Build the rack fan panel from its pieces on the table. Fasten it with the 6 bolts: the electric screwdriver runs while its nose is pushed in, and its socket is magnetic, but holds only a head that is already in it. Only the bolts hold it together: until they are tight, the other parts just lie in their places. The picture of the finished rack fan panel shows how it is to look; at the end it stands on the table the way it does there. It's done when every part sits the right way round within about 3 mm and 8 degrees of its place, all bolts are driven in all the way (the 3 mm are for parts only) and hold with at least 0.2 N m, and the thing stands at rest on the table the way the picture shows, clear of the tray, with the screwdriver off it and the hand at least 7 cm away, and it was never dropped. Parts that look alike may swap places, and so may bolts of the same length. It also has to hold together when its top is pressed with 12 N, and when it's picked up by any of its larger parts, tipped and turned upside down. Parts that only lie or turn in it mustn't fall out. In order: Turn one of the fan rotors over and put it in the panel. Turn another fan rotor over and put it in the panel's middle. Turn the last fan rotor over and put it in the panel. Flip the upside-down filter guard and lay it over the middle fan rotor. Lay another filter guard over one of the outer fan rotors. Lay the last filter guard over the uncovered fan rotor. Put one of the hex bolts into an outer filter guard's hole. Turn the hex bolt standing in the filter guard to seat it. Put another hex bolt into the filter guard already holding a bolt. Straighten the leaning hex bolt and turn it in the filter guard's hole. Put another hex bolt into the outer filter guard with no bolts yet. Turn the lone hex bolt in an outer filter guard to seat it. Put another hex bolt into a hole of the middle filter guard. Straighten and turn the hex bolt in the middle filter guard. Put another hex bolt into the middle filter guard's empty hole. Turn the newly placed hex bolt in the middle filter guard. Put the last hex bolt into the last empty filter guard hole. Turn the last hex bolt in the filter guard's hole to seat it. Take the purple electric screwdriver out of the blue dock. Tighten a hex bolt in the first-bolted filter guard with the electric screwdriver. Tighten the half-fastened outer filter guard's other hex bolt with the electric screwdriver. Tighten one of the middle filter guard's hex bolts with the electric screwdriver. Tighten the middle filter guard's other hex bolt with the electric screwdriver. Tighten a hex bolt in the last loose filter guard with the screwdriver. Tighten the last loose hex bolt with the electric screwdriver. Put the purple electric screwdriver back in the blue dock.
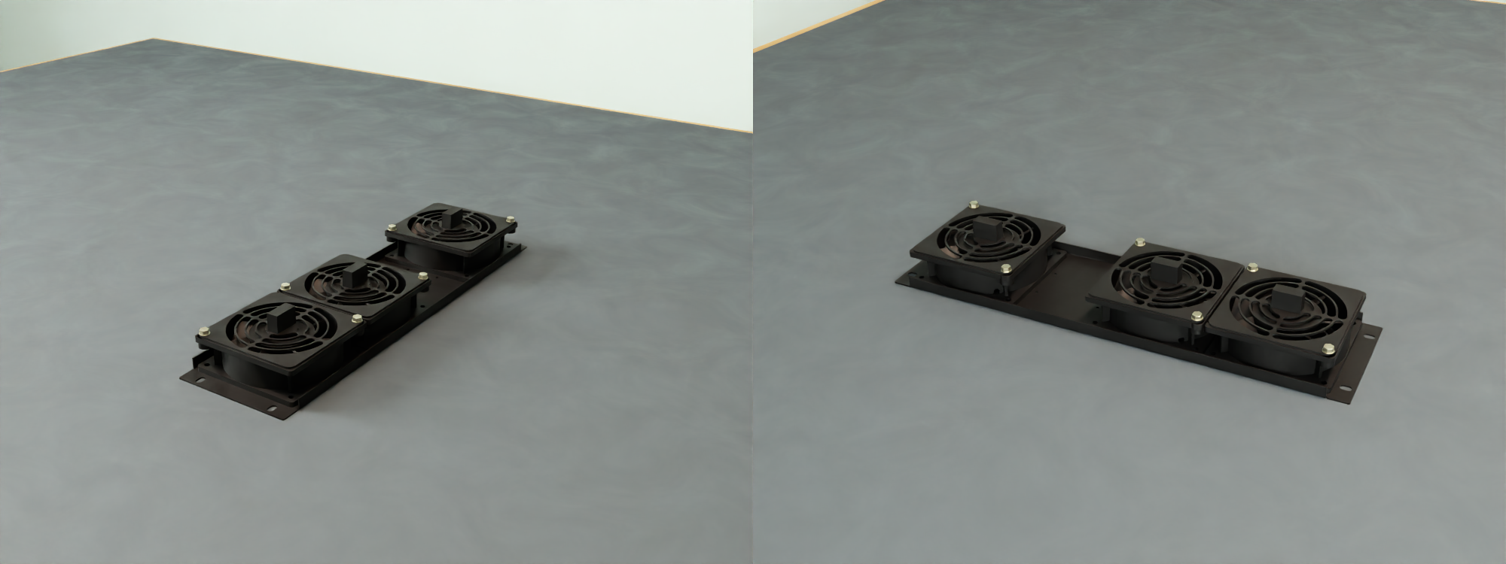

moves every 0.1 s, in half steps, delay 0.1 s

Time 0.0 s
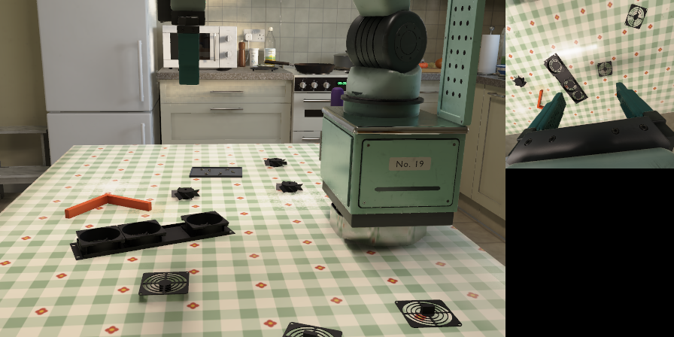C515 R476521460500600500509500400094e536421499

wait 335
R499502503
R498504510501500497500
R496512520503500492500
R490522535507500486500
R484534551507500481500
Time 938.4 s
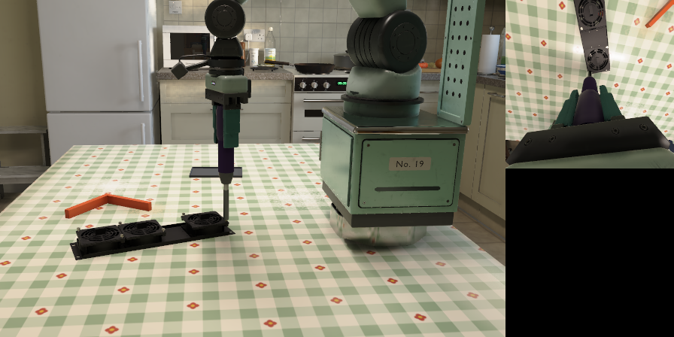C515 R489555501500600500457500590037e527424502

hold
hold
hold
hold
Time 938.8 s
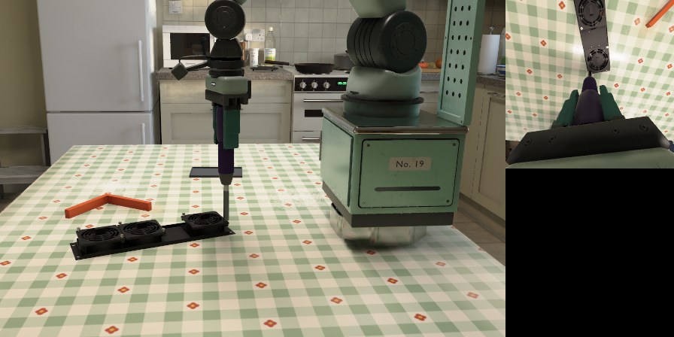C515 R489556501500600500457500590037e527425502

Re505500482
hold
hold
hold
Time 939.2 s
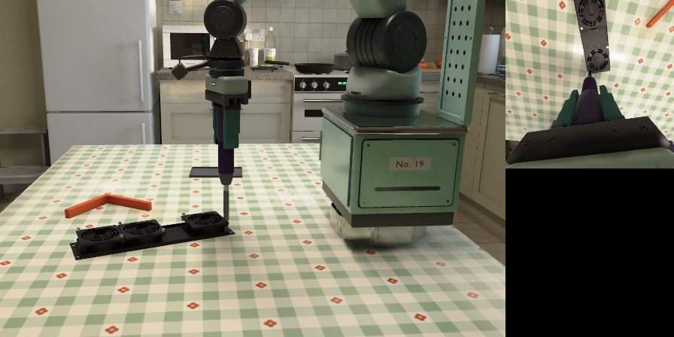C515 R489556500500600500456500590037e527425500

hold
hold
hold
hold
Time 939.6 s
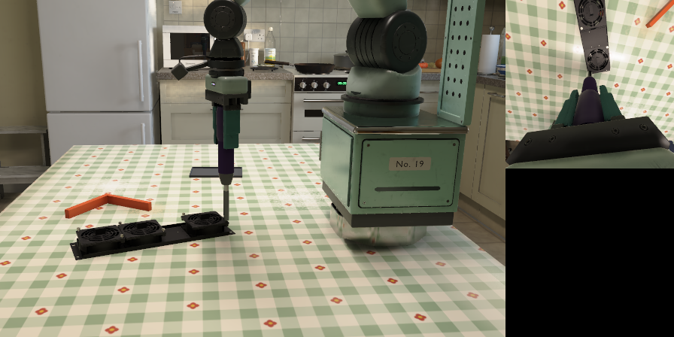C515 R489556501500600500457500590037e527425500

hold
hold
hold
hold
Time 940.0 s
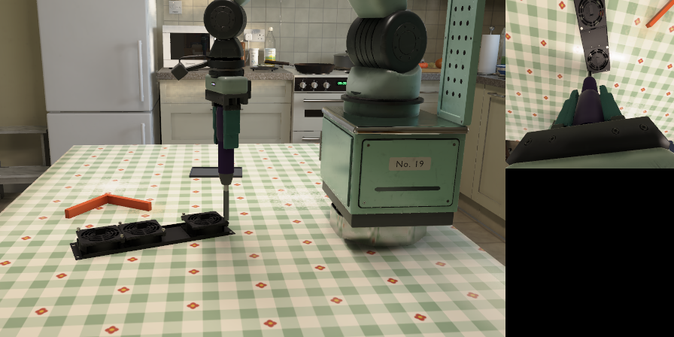C515 R489556501500600500457500590037e527425500

hold
hold
hold
hold
hold
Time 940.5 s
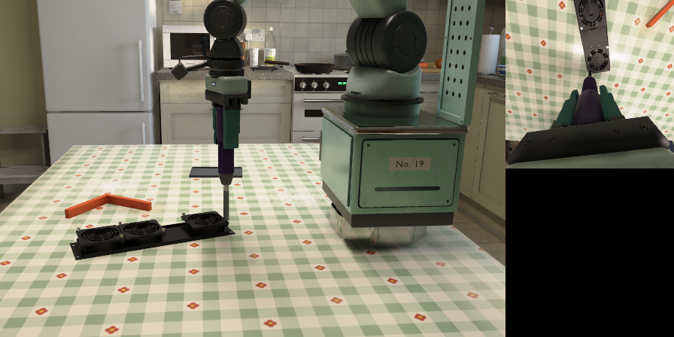C515 R489556501500600500457500590037e527425500

hold
hold
hold
hold
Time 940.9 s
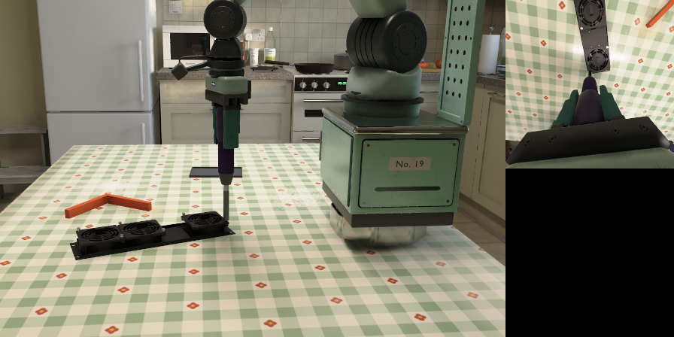C515 R489556501500600500457500590037e527425500

hold
hold
hold
hold
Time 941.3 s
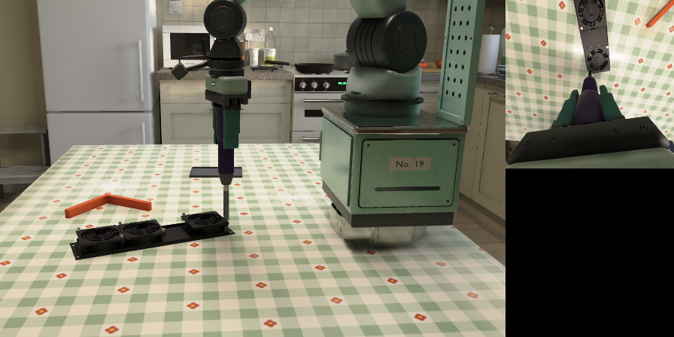C515 R489556501500600500457500590037e527425500

hold
hold
hold
hold
